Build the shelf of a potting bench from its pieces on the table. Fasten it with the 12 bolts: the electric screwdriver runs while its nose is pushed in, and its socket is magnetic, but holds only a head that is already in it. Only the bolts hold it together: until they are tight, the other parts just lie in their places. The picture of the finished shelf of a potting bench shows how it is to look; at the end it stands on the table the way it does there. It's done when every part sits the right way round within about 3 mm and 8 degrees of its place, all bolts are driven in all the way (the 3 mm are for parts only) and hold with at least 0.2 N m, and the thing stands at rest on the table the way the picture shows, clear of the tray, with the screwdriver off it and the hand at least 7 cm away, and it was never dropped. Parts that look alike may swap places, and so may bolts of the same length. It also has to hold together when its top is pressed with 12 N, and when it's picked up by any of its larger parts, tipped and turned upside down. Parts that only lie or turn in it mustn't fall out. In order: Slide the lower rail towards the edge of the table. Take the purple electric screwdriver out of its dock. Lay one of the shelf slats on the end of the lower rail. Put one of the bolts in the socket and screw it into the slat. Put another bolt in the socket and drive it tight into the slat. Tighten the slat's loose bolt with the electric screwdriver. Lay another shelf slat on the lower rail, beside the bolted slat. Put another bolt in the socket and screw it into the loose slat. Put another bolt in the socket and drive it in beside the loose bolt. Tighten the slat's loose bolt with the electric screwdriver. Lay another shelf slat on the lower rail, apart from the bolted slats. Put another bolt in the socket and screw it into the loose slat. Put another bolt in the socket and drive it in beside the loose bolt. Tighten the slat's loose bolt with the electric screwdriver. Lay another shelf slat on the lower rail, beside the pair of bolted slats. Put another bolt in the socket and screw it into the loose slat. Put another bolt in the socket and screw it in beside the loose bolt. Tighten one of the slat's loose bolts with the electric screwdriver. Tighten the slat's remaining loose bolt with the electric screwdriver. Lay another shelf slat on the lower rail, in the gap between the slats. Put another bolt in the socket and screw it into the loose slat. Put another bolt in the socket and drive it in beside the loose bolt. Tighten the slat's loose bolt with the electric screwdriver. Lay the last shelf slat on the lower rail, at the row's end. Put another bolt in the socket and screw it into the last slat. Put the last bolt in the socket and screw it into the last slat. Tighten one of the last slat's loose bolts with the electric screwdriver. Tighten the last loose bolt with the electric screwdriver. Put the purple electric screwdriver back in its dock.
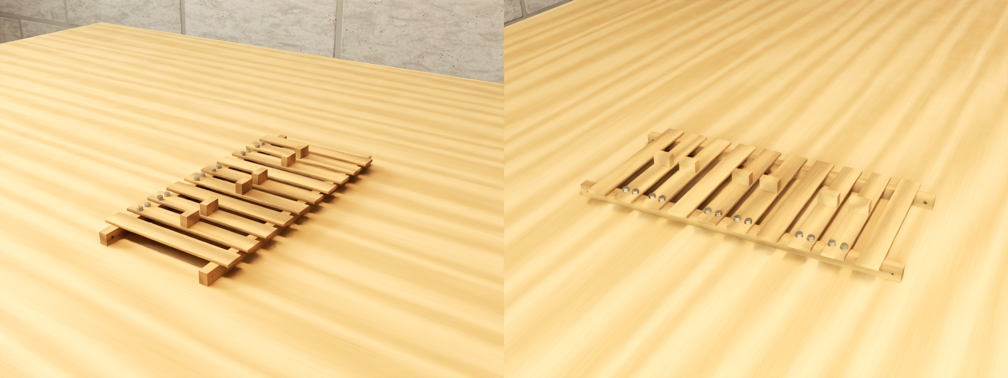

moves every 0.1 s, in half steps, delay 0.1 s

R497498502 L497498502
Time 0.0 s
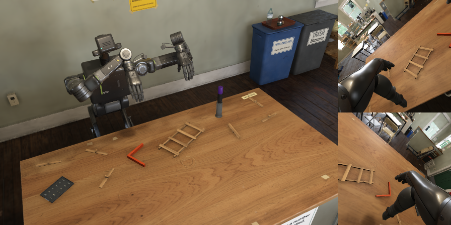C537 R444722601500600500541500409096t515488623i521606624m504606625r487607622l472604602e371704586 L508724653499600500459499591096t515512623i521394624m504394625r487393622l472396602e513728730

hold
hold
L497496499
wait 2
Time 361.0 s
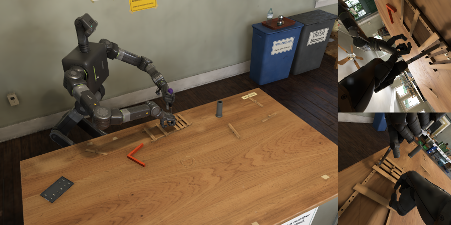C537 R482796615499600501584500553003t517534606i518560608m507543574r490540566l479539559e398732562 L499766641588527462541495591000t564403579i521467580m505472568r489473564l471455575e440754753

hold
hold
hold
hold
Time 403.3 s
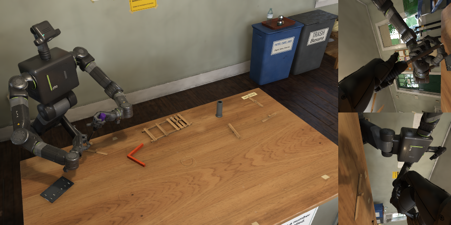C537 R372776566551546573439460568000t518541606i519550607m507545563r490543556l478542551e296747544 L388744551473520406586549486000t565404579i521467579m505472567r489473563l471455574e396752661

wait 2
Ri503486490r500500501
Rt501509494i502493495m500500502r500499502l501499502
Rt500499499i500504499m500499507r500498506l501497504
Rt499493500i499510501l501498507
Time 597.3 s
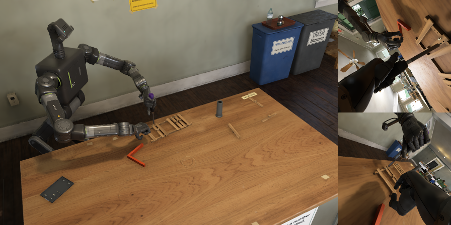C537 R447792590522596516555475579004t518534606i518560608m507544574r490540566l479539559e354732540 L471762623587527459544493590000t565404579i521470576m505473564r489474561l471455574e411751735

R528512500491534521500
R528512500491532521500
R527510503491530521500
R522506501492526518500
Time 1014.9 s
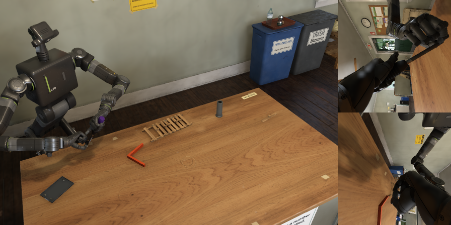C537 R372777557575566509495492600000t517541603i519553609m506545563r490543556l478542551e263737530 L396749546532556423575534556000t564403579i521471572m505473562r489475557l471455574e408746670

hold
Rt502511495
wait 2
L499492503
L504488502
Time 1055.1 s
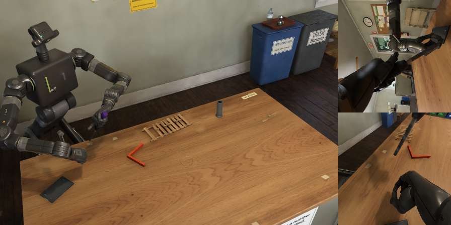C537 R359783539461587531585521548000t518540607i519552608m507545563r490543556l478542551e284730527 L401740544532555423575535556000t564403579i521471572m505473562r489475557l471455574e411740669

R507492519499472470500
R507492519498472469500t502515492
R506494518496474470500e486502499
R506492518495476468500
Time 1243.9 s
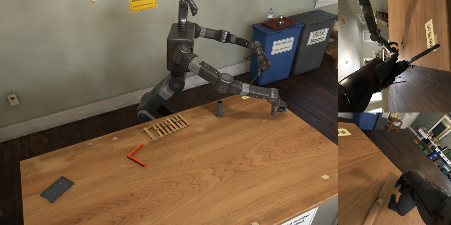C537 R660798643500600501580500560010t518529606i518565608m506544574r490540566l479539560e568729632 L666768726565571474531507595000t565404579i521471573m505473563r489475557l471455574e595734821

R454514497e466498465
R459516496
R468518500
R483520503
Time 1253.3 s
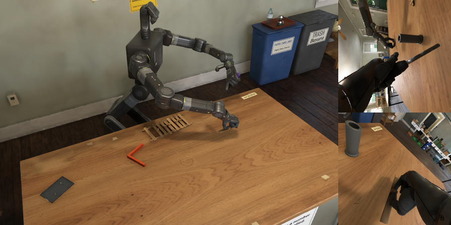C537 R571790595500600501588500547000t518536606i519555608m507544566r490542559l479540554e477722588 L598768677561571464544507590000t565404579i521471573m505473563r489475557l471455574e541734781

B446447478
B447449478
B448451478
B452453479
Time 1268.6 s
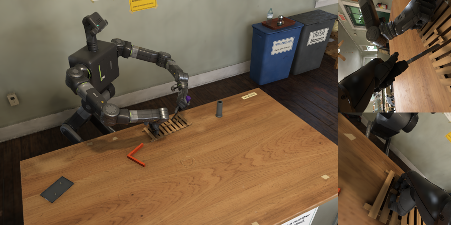C537 R461803613499600500449499586010t518530606i518565608m507544572r490542562l478540556e406734571 L515768617554571454558507581000t565404579i521471573m505473563r489475557l471455574e476734729

Rr500500502
R498490501m500500501l501500501
R498480501r500499501e504486495
R498468501r500499501
R499464503l500499501
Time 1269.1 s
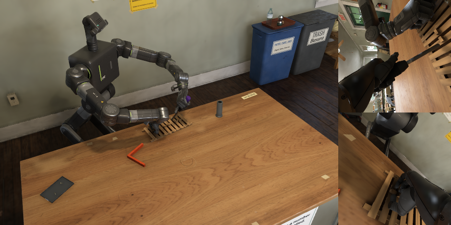C537 R461801613499600500449499586010t518530606i518565608m507544574r490542564l479540558e406733570 L515768617554571454558507581000t565404579i521471573m505473563r489475557l471455574e476734729

R498464501r500499501
R498470501
R498478501
hold
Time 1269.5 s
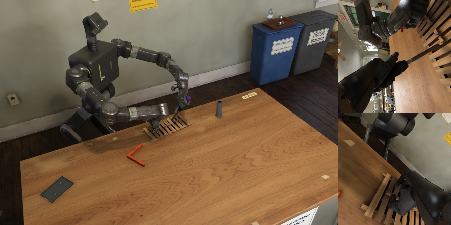C537 R461795613499600500449499586010t518530606i518565608m507544574r490540566l478539559e406730569 L515768617554571454559507581000t565404579i521471573m505473563r489475557l471455574e476734729

R498496501
hold
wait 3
B498498497
B490489487
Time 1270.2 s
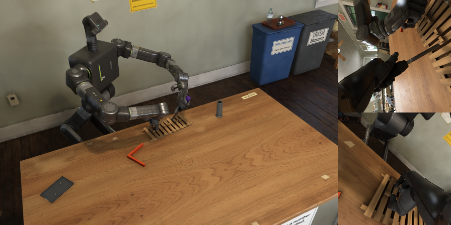C537 R461794613499600500449499586010t518530606i518565608m507544574r490540566l478539559e406730568 L515768617554571454558507581000t565404579i521471573m505473563r489475557l471455574e476734729

B479478473
B469467461
B463462454
B462461453
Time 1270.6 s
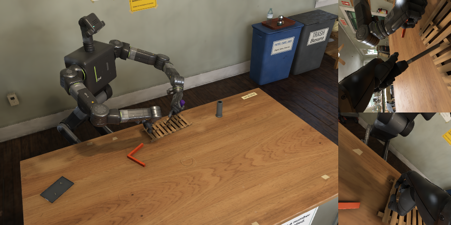C537 R447794604499600500454499589010t518530606i518565608m507544574r490540566l478539559e388729562 L501768604550571451564508577000t565404579i521471573m505473563r489475557l471455574e470734718

B467466459
B477476471
B489489485
hold
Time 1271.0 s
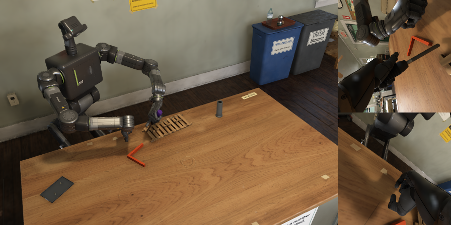C537 R417794588500600501465499594010t518530606i518565608m507544574r490540566l478539559e357730555 L470767582545571446572507569000t565404579i521471573m505473563r489475557l471455574e455734699

hold
hold
hold
hold
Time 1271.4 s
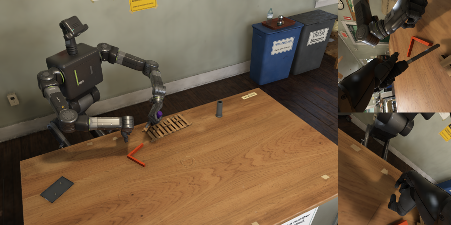C537 R418794588499600501466499594010t518530606i518565608m507544574r490540566l478539559e355730555 L472769582544571445573508568000t565404579i521471573m505473563r489475557l471455574e454734698

hold
hold
hold
hold
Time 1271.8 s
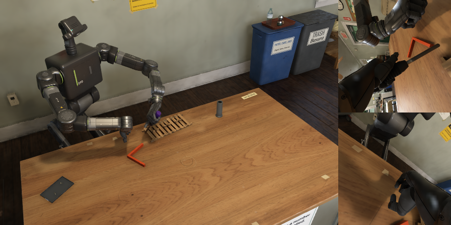C537 R417794587500600501466499594010t518530606i518565608m507544574r490540566l478539559e355730554 L471768581544571445573507568000t565404579i521471573m505473563r489475557l471455574e454734698

hold
hold
hold
hold
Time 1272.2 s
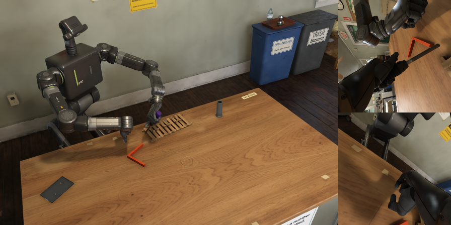C537 R417794588499600501466499594010t518530606i518565608m507544574r490540566l478539559e355730554 L471768581544571445573507568000t565404579i521471573m505473563r489475557l471455574e454734698

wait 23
Ri500499499
R495498499500504500500 L489490497498500501500
R490498494499510503500t500501500i500499500 L479480491497502502500
R479500484498520508500t500502499i500498499 L460466479491502505500
R473502474498530513500t500503499i500497499m500500497r500500497l501500498 L444454468488504507500
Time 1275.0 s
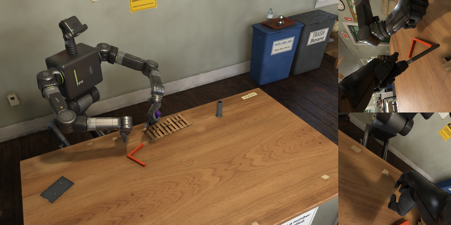C537 R416794587499600500469499595009t518530606i518564607m507544574r490540566l478539559e354730554 L469767580544570444573509568000t565404579i521471573m505473563r489475557l471455574e454734698

R468504468498536513500 L433444460483504507500
R465502467498538513500m500500497r500500497l501500497 L432438459482506508500
R462502467496538514500t500502500i500499500m500500497r500500497l500500498 L431434457482506508500
R461502465497538515500t500501500m500500497l500500498 L428434456483506510500
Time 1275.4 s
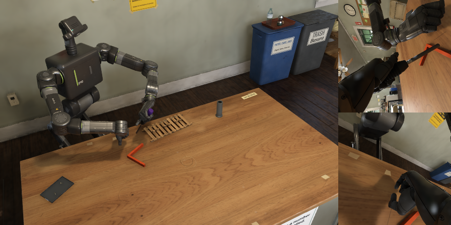C537 R410795581490600500490499600005t518532605i518562607m507544571r490540563l479539557e346730550 L458757573539566436574519564000t565404579i521471573m505473563r489475557l471455574e454734695

R462502467497538515500t500501500i500498500m500500497r500501498l500501498e456492479 L430436460483504507500
R464500470497538515500t500501500m500500497r500501498 L431438461483504507500
R468500472496538514500t500502500l500501499 L445448469485504506500
R469500474496538514500i500498500r500501499 L461460476490504506500
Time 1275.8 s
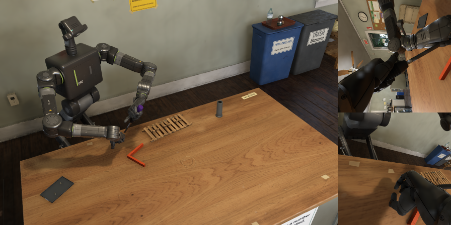C537 R402796574480598502517501599003t518534605i518560607m507544568r490541560l479540555e337729545 L444745564533560427575530559000t565404579i521471573m505473563r489475557l471455574e452733688

R469502474496540514500l500500499 L480476489493502504500
R470500476496540514500t500499501i500501501m499500506r500500504l500499503
R469498474496538514500
R468496472496538514500m500500503e459484489 L499496503
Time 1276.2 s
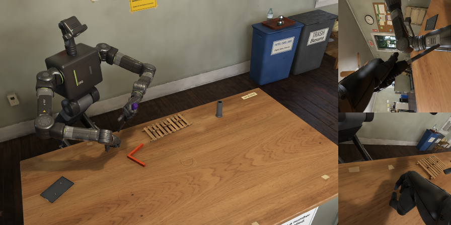C537 R396796569472596506542506591001t518535606i518559607m507543567r490541560l478540554e329728543 L439740560530557423575535556000t565404579i521471573m505473563r489475557l471455574e451734685

R468500472496538514500m500500502r500500502l500500502
R468502472494538513500m500500502r500500502
R468502472494538513500l500500502
R468500472494538513500m500500502r500500502
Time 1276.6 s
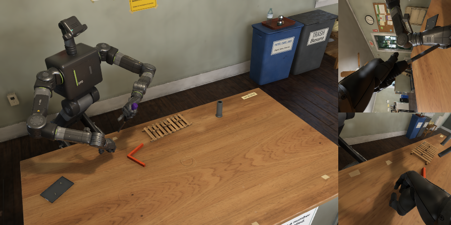C537 R389797563465593512563513577003t518534606i518560608m506543572r490541564l478540558e320725541 L439740560530556423575535556000t565404579i521471573m505473563r489475557l471455574e451734685

R469500474495538512500r500499501l501499501
R467500475494540513500
R467498475494538513500
R467496475494538513500
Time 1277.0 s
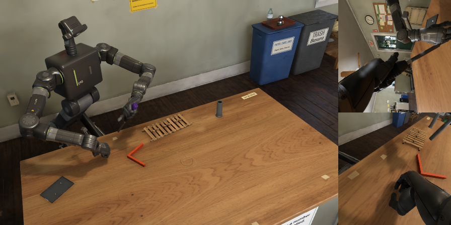C537 R383797558461590518579522557003t518534607i518560608m506543574r490540566l479539560e311723540 L439740560530556423575535556000t565404579i521471573m505473563r489475557l471455574e451734685

R466498473493538511500e461480500
R466500473493540511500
R466502473492540509500
R469504474492538509500
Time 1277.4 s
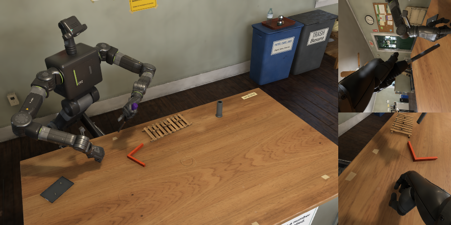C537 R376797553460588525589532533003t518534607i518560608m506543574r490540566l479539559e303720540 L439740560531556423575535556000t565404579i521471573m505473563r489475557l471455574e451733685

R468504472492538509500
R468502472492538509500
R466500473490540510500
R466498473489538509500
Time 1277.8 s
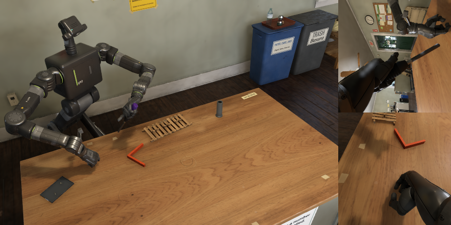C537 R370798547461587531592539506003t518534607i518560608m506543574r490540566l479539559e296718541 L439740560530556423575535556000t565404579i521471573m505473563r489475557l471455574e451734685

R466498473489538509500
R468498472488538507500
R469500474488538507500
R467500475487538505500
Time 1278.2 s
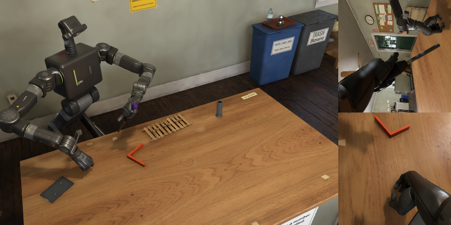C537 R363798542465587534588543479003t518534607i518560608m506543574r490540566l479539559e289715542 L439740560530556423575535556000t565404579i521471573m505473563r489475557l471455574e451734685

R465500476486538504500
R464500474486538504500
R464500474486538504500
R464500474483538503500
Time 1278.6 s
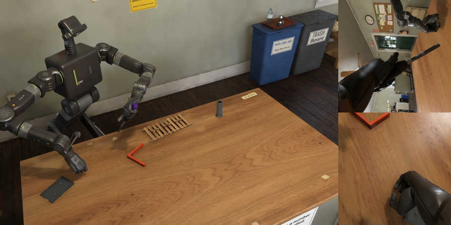C537 R357799536471589535577543454003t518534607i518560608m506543574r490540566l479539559e282713544 L439740560530556423575535556000t565404579i521471573m505473563r489475557l471455574e451734685

R463500475482538501500
R463498475481538499500
R462498474481536499500
R461498472480534498500
